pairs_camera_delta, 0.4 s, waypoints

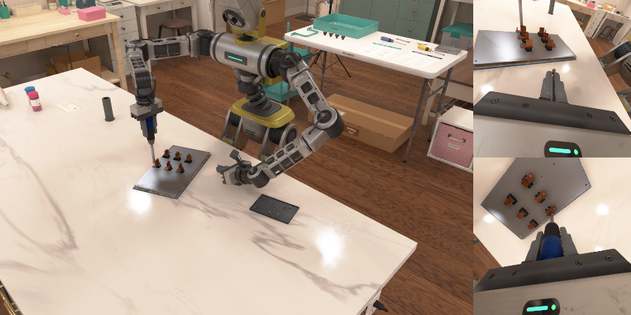R -328 -97 1537, 1 84 54, -71 38 -59, 31. L -60 44 1518, -64 -10 76, 73 -37 57, 2. Base. Camera 1683, 0 -84 -54

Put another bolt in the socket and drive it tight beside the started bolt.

R: position x=+0 y=+3 z=+2 rotation rx=+0.1 ry=+0.2 rz=+0.1 grip=-31 | L: position x=+0 y=+0 z=+0 grip=-2 | base forward=+0 left=+0 turn_left=+0.0
